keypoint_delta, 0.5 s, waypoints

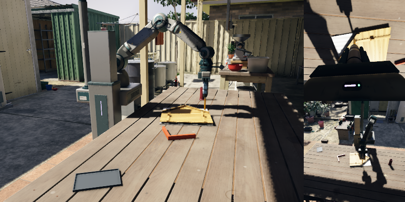R 312 301 1357, 1 100 0, -19 1 -98, 32. Base. Camera 451, 0 25 97, 100 1 0

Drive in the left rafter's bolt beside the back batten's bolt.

R500506500497499490501499510
